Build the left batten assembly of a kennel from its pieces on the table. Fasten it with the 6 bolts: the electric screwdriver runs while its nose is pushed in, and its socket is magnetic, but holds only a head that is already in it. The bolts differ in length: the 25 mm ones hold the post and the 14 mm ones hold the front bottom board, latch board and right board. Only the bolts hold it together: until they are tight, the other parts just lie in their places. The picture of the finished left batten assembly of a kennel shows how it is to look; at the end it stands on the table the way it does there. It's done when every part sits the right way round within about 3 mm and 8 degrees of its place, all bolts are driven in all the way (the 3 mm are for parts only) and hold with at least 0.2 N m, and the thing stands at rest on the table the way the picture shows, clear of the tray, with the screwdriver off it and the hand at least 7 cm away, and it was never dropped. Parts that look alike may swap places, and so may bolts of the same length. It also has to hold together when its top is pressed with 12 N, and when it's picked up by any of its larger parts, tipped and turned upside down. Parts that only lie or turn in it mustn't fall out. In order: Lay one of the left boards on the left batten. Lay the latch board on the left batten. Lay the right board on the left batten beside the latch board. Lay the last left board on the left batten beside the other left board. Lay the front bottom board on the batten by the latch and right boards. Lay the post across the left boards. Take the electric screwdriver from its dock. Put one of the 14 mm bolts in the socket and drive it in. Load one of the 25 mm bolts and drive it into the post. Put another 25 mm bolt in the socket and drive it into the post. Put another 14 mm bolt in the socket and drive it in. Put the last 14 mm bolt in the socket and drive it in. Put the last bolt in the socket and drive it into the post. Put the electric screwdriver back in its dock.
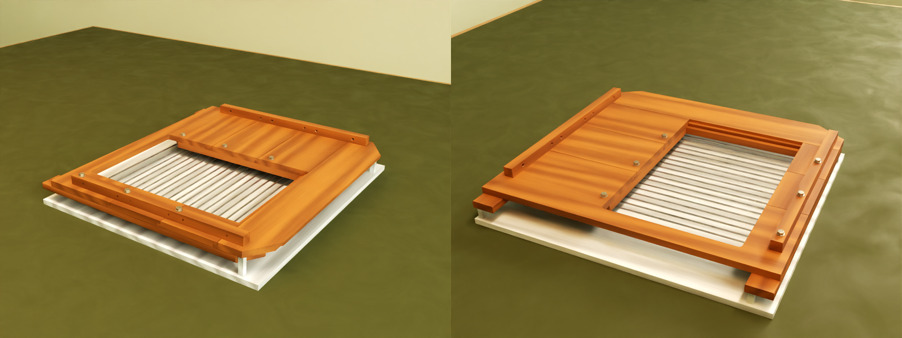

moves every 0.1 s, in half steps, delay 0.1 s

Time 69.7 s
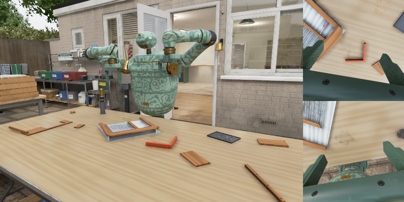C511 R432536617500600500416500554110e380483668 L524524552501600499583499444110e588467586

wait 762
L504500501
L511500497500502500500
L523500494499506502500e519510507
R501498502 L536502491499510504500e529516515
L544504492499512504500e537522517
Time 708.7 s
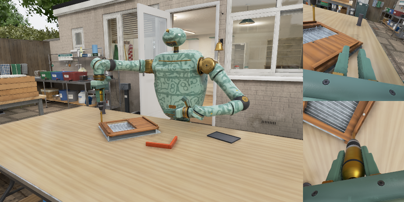C511 R420560568499600500460500409030e422506641 L518577564419508558558501582017e632564557

hold
hold
R499510502
hold
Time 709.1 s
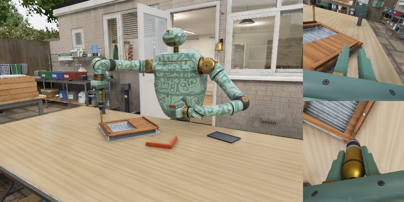C511 R420560568499600500460500408030e422506641 L518576565419508558558501582017e632564557

hold
hold
hold
hold
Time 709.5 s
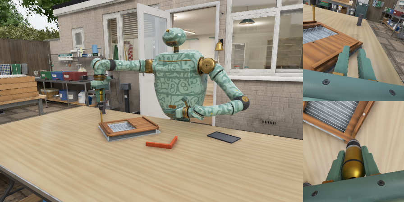C511 R420560568499600500460500409030e422506641 L518576565419508558558501582017e632564557

hold
hold
hold
hold
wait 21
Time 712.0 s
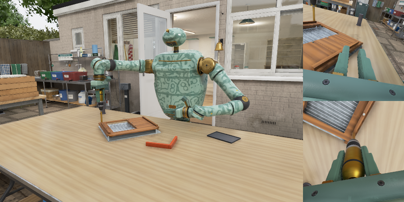C511 R420560568499600500460500409030e422506641 L518576565419508558558501582017e632564557

hold
hold
hold
hold
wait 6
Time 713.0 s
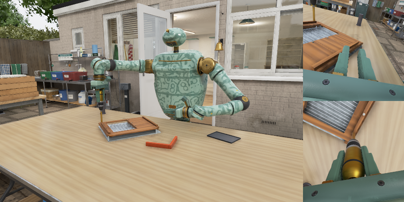C511 R420560568499600500460500409030e422506641 L518576565419508558558501582017e632564557

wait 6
L508498494
L516498486496500499500
L527496477488502497500
L534494468477504491500
L541494460465506486500
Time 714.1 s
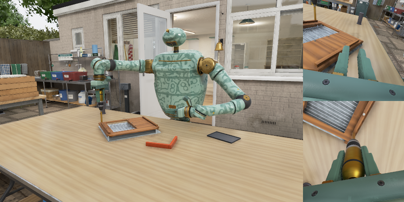C511 R420560568499600500460500409030e422506641 L523576561419513558558504581017e636559555

L544494454453508482500
L541494451445512480500
L539494451442516477500
L539492451441520475500
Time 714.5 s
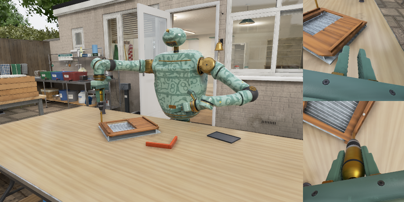C511 R420560568499600500459499409030e422506641 L532574551427543553566523572017e641544547

L540492449443522473500
L540492447444524471500
L539490445446528470500
L539488443449532467500
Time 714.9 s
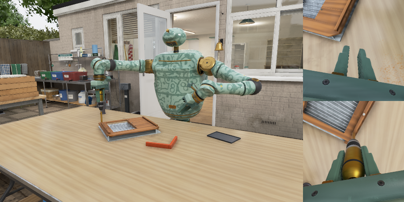C511 R420560568499600500460500409030e422506641 L540573541446575539581534548017e639535541

L539488445452534465500
L541486445454536464500
L541484445459536463500
L537484450464534465500
